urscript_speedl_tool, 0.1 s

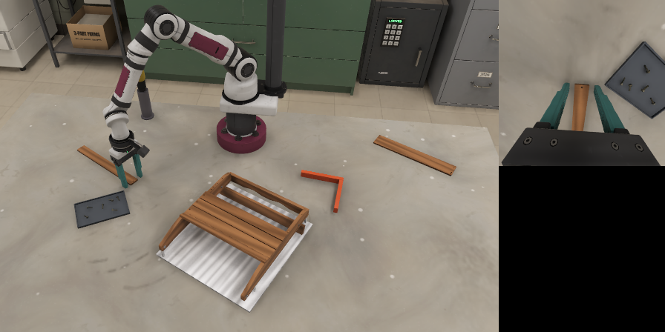R -367 982 976, 0 100 0, -61 0 -79, 48. Camera 997, 0 69 72, 100 0 0

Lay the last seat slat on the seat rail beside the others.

speedl(in_tool([-0.086, 0.003, -0.030, 0.00, 0.00, 0.00]), a=5)
rq_move(91)
